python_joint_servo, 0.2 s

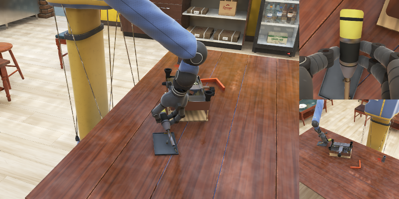R joints 75 60 -113 82 -67 16 73, 574 -553 77, -35 22 -91, 77 63 -14, 31, tips 0 -27 176, 15 27 178, -15 27 178. Torso joints 924. Base. Camera 873 -1565 757, -30 82 -48, 94 35 1
arm.servo_j([1.301, 1.055, -1.972, 1.435, -1.173, 0.281, 1.275])
arm.gripper.move(0.031)
arm.move_thumb(0.000, -0.027, 0.176)
arm.move_index(0.015, 0.027, 0.178)
arm.move_middle(-0.015, 0.027, 0.178)
torso.move(0.924)
base.move(0.000, 0.000, 0.000)

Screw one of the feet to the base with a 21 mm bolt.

arm.servo_j([1.313, 0.955, -2.014, 1.362, -1.276, 0.286, 1.270])
arm.gripper.move(0.016)
arm.move_thumb(0.000, -0.008, 0.169)
arm.move_index(0.015, 0.009, 0.172)
arm.move_middle(-0.015, 0.009, 0.172)
torso.move(0.925)
base.move(0.000, 0.000, -0.001)
